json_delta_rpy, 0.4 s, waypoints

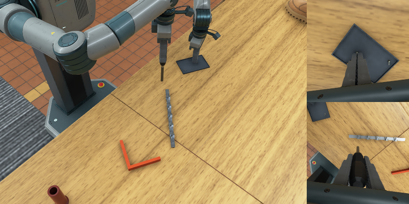R 566 73 268, 0 -1 -100, 62 -78 0, 28. L 545 371 15, -1 0 -100, 29 -96 0, 2. Base. Camera 1058 -569 1020, -39 47 -79, 76 65 0

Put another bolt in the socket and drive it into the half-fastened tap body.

{"right": {"position": {"x": -0.1, "y": 0.2, "z": 0.9}, "grip": 0.15}, "left": {"position": {"x": -0.4, "y": -0.5, "z": 7.6}, "rotation": {"roll": -0.1, "pitch": 0.1, "yaw": 0.0}, "grip": 0.00}, "base": {"forward": 0.1, "left": 0.0, "turn_left": 0.0}}
